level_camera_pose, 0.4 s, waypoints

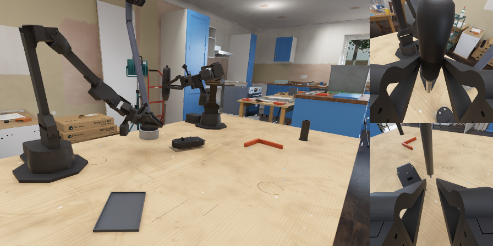R -93 214 848, 89 45 0, -1 4 -100, 16. L -68 54 843, -95 32 4, 3 -3 100, 32. Camera 337, 1 23 97, 100 -4 0
R477554462589545500499504400016 L483513461405532504503497600032

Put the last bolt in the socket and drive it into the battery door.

R472553461589545498494507400000 L484512461405532505503496600021
